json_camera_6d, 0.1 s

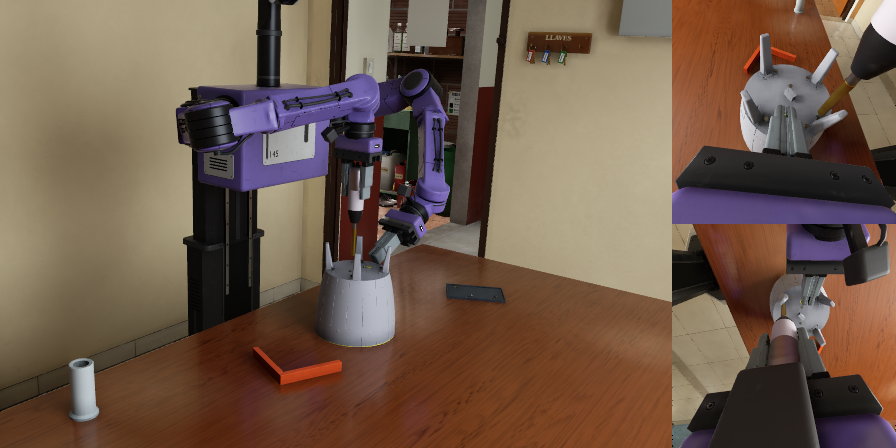R 44 -71 1494, -4 97 26, 80 19 -57, 35. L 91 71 1510, -63 67 -39, -67 -21 71, 2. Base. Camera 619, 4 -97 -26
{"right": {"position": [0.044, -0.071, 1.494], "rotation": [0.603, -0.181, 0.777, 0.797, 0.189, -0.574], "gripper": 0.035}, "left": {"position": [0.091, 0.071, 1.510], "rotation": [-0.391, -0.713, -0.582, -0.669, -0.214, 0.712], "gripper": 0.002}, "base": [0.000, 0.000, 0.000]}

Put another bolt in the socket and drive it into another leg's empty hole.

{"right": {"position": [0.046, -0.121, 1.481], "rotation": [0.596, -0.189, 0.780, 0.803, 0.171, -0.571], "gripper": 0.025}, "left": {"position": [0.125, 0.037, 1.530], "rotation": [-0.393, -0.707, -0.587, -0.669, -0.219, 0.711], "gripper": 0.008}, "base": [0.000, 0.000, 0.000]}
